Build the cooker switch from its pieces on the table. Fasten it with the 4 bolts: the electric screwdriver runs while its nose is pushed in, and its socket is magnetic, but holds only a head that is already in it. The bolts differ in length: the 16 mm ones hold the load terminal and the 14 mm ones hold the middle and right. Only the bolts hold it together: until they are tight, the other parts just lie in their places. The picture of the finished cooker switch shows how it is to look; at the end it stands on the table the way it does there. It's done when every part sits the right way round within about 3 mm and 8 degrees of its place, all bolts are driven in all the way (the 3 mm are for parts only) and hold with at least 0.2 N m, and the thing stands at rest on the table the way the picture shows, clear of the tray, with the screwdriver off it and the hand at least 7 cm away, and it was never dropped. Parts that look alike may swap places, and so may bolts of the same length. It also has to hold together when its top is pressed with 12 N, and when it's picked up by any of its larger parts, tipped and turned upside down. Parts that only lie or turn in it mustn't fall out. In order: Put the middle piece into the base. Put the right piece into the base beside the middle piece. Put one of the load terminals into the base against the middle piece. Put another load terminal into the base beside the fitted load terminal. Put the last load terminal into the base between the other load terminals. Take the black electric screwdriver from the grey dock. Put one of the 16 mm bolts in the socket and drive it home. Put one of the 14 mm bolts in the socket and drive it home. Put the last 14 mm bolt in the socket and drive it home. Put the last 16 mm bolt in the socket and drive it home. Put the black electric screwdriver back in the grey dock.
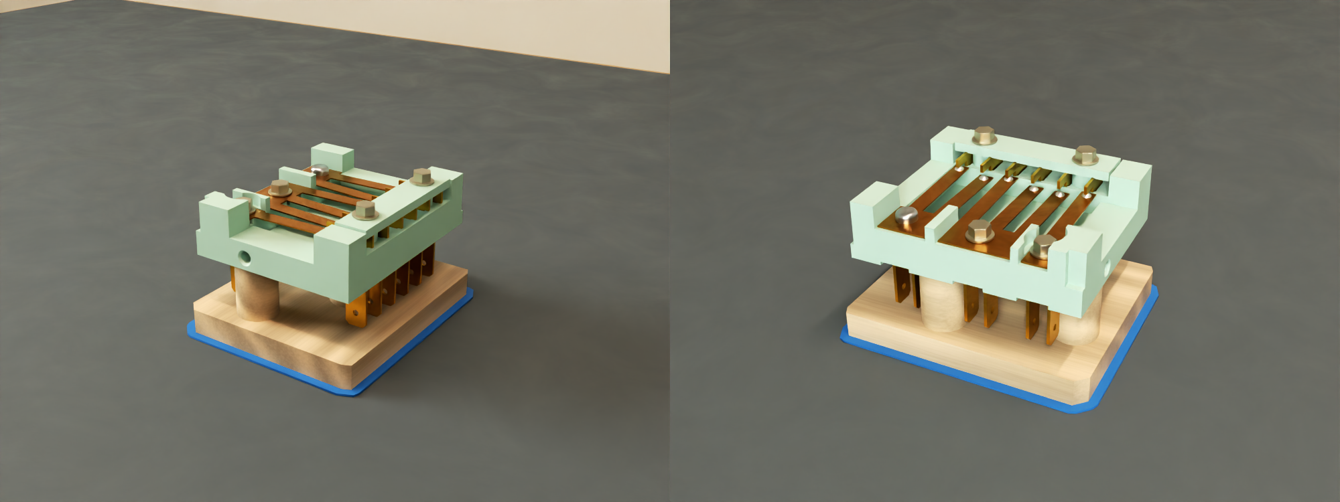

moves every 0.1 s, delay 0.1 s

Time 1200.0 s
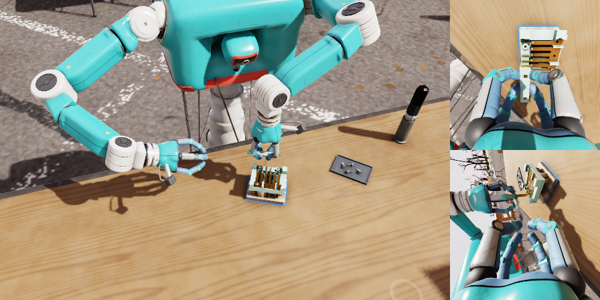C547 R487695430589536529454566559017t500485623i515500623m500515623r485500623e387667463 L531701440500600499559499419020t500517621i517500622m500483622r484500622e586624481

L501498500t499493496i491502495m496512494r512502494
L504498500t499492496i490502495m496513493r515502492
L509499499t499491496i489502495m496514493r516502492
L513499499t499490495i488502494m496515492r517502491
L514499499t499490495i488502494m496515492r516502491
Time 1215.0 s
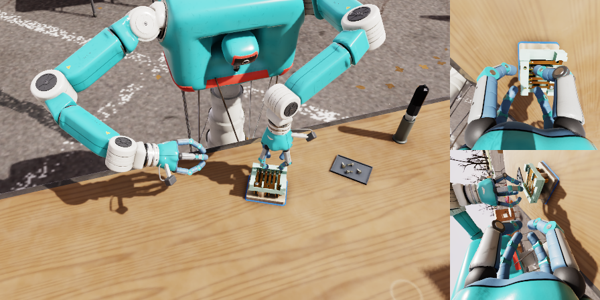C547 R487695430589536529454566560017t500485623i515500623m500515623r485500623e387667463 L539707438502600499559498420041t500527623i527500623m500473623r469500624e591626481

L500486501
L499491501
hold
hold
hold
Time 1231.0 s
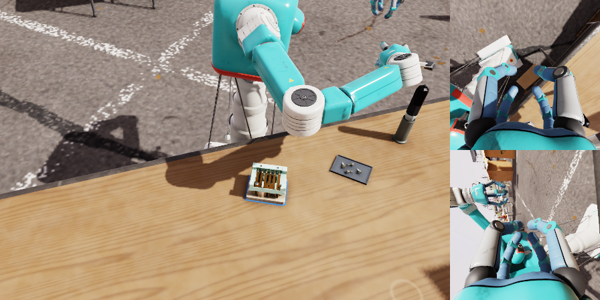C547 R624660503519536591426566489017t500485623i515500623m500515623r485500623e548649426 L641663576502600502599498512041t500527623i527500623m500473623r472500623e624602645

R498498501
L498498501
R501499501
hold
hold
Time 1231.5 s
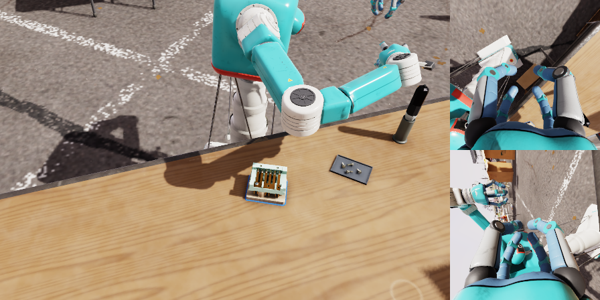C547 R624660503519536591426566489017t500485623i515500623m500515623r485500623e547649426 L641663576502600502599498512041t500527623i527500623m500473623r472500623e624602645

R498498500
hold
hold
R499499500
R498499499 L499499499
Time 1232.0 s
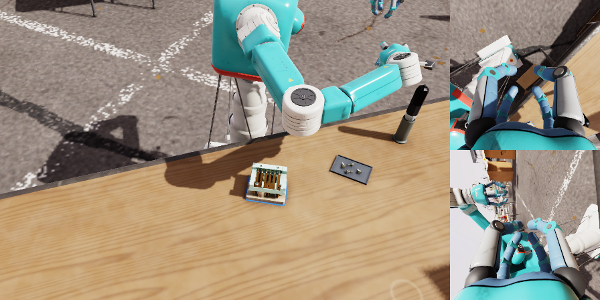C547 R624660503519536591426566489017t500485623i515500623m500515623r485500623e548649426 L641663576502600502599498512041t500527623i527500623m500473623r472500623e624602646

hold
R499498500
hold
hold
hold
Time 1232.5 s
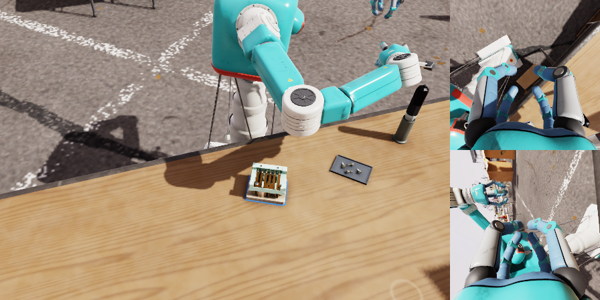C547 R623660503519536591426566489017t500485623i515500623m500515623r485500623e547649426 L641663576502600502599498512041t500527623i527500623m500473623r472500623e624602645

hold
hold
hold
hold
hold
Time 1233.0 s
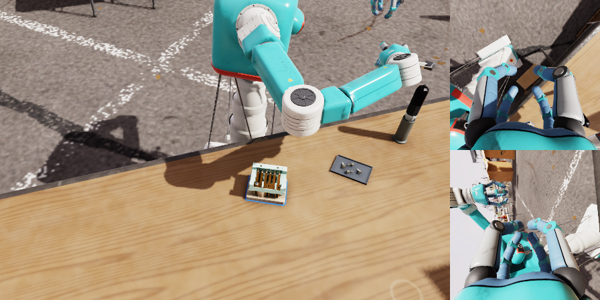C547 R623660503519536591426566489017t500485623i515500623m500515623r485500623e547649426 L641663576502600502599498512041t500527623i527500623m500473623r472500623e624602645

hold
hold
hold
hold
hold
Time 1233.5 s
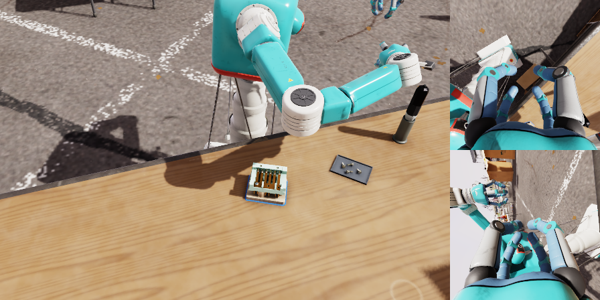C547 R623660503519536591426566489017t500485623i515500623m500515623r485500623e547649426 L641663576502600502599498512041t500527623i527500623m500473623r472500623e624602646

hold
hold
hold
hold
hold
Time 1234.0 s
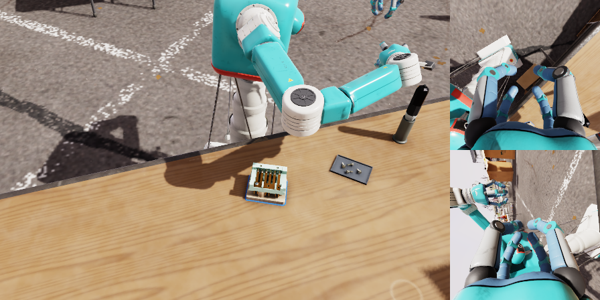C547 R623660503519536591426566489017t500485623i515500623m500515623r485500623e547649426 L641663576502600502599498512041t500527623i527500623m500473623r472500623e624602646

hold
hold
hold
hold
hold
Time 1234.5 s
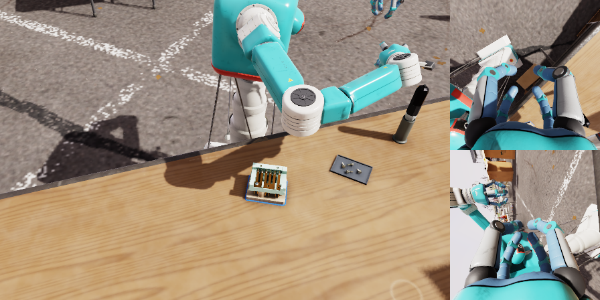C547 R623660503519536591426566489017t500485623i515500623m500515623r485500623e547649426 L641663576502600502599498512041t500527623i527500623m500473623r472500623e624602646

hold
hold
hold
Rt500497500i503500500m500503500r497500500
R502498499496500500500t500488500i512500500m500512500r489500500
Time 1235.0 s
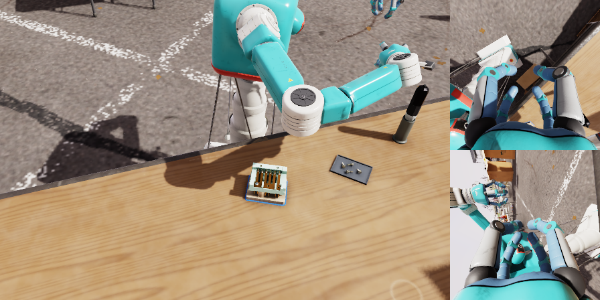C547 R623660503519536591426566489017t500485623i515500623m500515623r485500623e547649426 L641663576502600502599498512041t500527623i527500623m500473623r472500623e624602646

R506497497491499500500t500483500i517500500m500517500r483500500
R512498494484498500500i515500500
R518499492477497500500
R523499490471496500500
R526500489466495501500
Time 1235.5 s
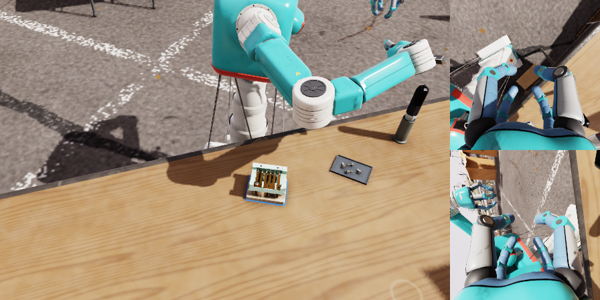C547 R629660500516556581426561472050t500468623i531500623m500531623r469500624e555643428 L641663576502600502599498512041t500527623i527500623m500473623r472500623e624602646

R528502488464494502500
R529504488464493502500
R527505489466493503500
R525506490467493504500
R520508492473494504500
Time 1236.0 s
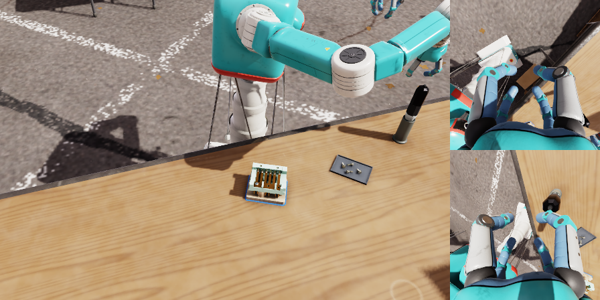C547 R644664493506594532431527433052t500467623i533500623m500533623r467500624e578630443 L641663576502600502599498512041t500527623i527500623m500473623r472500623e624602645

R515510494480495503500
R508509496488497502500
R503506498
R500502500498499500500
hold
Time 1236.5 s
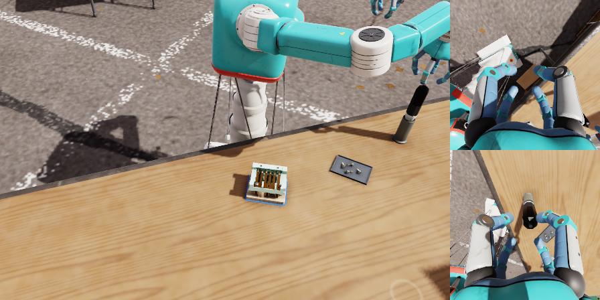C547 R651669489500600501435501424052t500467623i533500623m500533623r467500624e588627455 L641663576502600502599498512041t500527623i527500623m500473623r472500623e624602646

hold
R499499500
hold
hold
hold
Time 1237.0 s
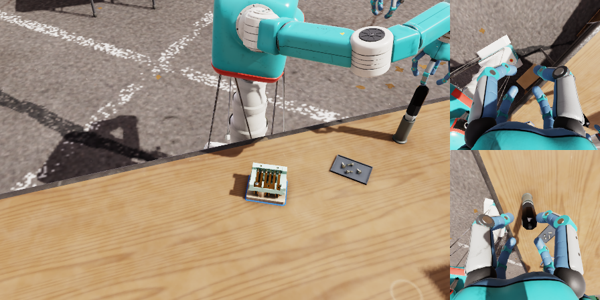C547 R651669489500600500436500423052t500467623i533500623m500533623r467500624e588627455 L641663576502600502599498512041t500527623i527500623m500473623r472500623e624602646

hold
hold
hold
hold
hold
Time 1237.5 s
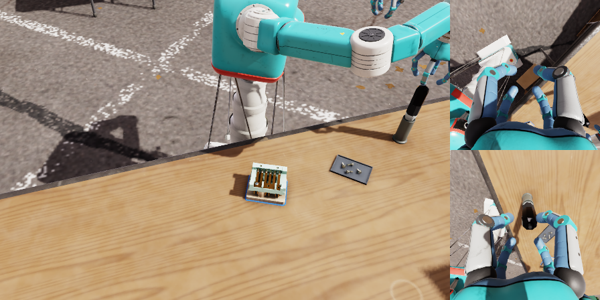C547 R651669489500600500436500423052t500467623i533500623m500533623r467500624e588627455 L641663576502600502599498512041t500527623i527500623m500473623r472500623e624602646

hold
hold
hold
hold
hold
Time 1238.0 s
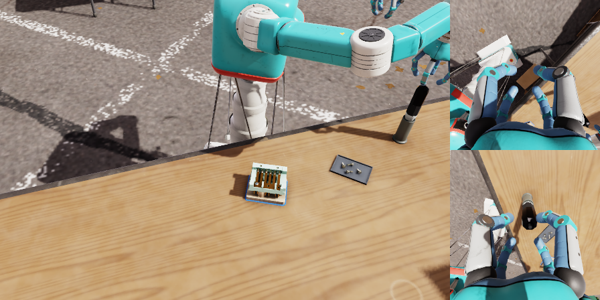C547 R651669489500600500436500423052t500467623i533500623m500533623r467500624e588627455 L641663576502600502599498512041t500527623i527500623m500473623r472500623e624602646

hold
hold
hold
hold
hold
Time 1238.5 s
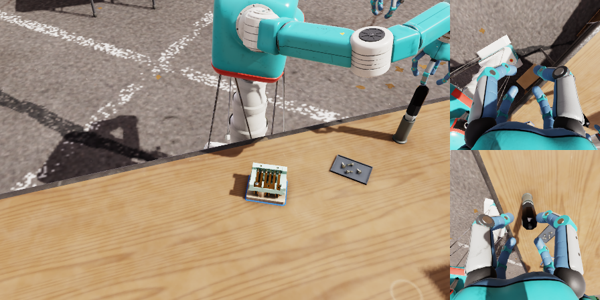C547 R651669489500600500436500423052t500467623i533500623m500533623r467500624e588627455 L641663576502600502599498512041t500527623i527500623m500473623r472500623e624602646

hold
hold
hold
R499499500
R498501498500501500500
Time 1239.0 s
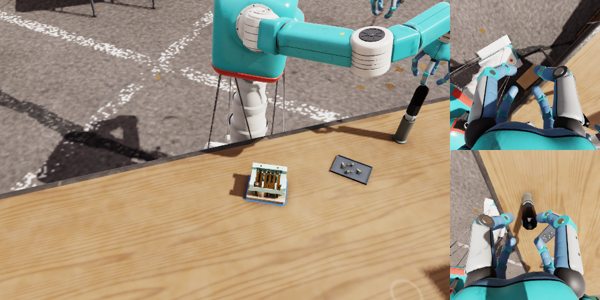C547 R651669489500600500436500423052t500467623i533500623m500533623r467500624e588627455 L641663576502600502599498512041t500527623i527500623m500473623r472500623e624602646

R496505496
R496512495
R497519495
R498527497
R498531499
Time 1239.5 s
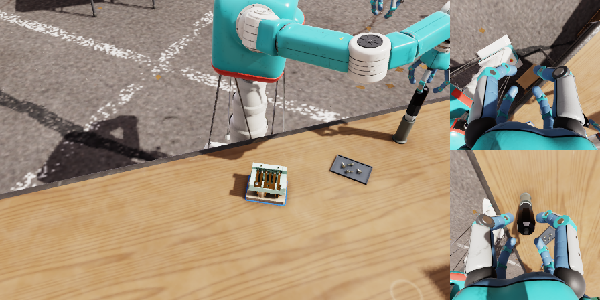C547 R650676487500600500435500424052t500467623i533500623m500533623r467500624e587630452 L641663576502600502599498512041t500527623i527500623m500473623r472500623e624602646

R498532500
R499528500
R499521501
R498514501
R499508500
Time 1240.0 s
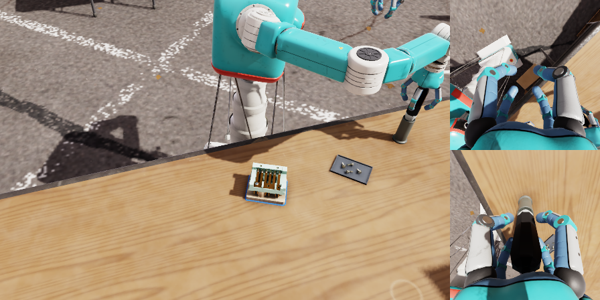C547 R650692487500600500435500424052t500467623i533500623m500533623r467500624e587638451 L641663576502600502599498512041t500527623i527500623m500473623r472500623e624602646

R499503499
hold
hold
Rt500505500i494500500m500495500r506500500
hold
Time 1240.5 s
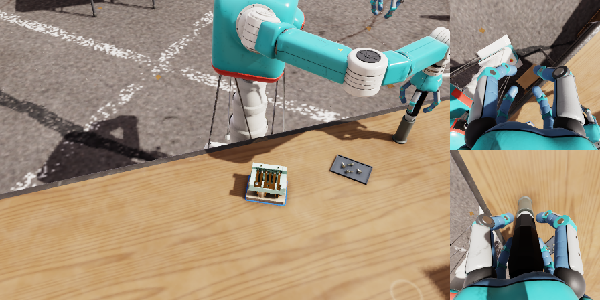C547 R650694486500600500435500424052t500467623i533500623m500533623r467500624e587639451 L641663576502600502599498512041t500527623i527500623m500473623r472500623e624602646

Rt500505500r506500500
Rt500505500i494500500m500495500r506500500
Rt500505500i494500500m500495500r506500500
Rt500505500i494500500m500495500r506500500
Rt500505500i494500499m500495500r506500499
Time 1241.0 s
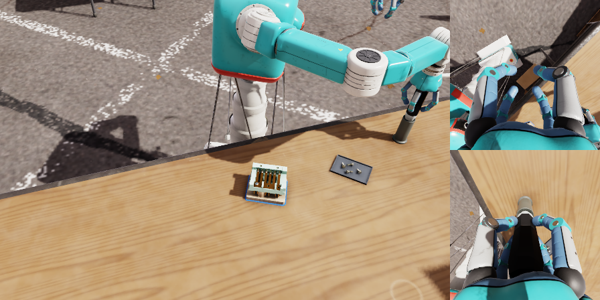C547 R650694486500600500435500424036t500476623i524500624m500525623r476500624e587639451 L641663576502600502599498512041t500527623i527500623m500473623r472500623e624602646

Rt500505500i499500499m500495500r506500499
Rt500500499m500495500r501500500
Rt500502499i497500499m500498499r502500499
Rt500512495i482500493m500485493r516500493
Rt500521490i470500484m500474485r528500484
